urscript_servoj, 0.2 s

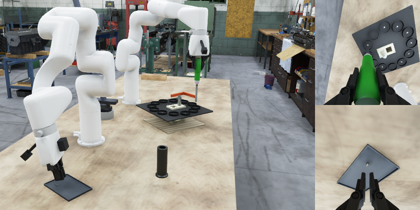R joints -84 5 -2 144 22 34 66, 110 -715 53, 20 4 -98, -16 99 0, 8. L joints 22 12 13 87 -3 82 -33, 508 37 326, 1 0 -100, -93 -37 -1, 34. Camera 630 -1581 596, -19 94 -29, 98 21 2
servoj([-1.4701, 0.0900, -0.0433, 2.5101, 0.3779, 0.6009, 1.1472]) # right
rq_move(232) # right
servoj([0.3879, 0.2014, 0.2237, 1.5166, -0.0532, 1.4289, -0.5832]) # left
rq_move(158) # left

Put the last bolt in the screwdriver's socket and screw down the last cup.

servoj([-1.4554, 0.0948, -0.0486, 2.5320, 0.4186, 0.5447, 1.2702]) # right
rq_move(229) # right
servoj([0.3875, 0.2014, 0.2238, 1.5138, -0.0521, 1.4314, -0.5840]) # left
rq_move(255) # left
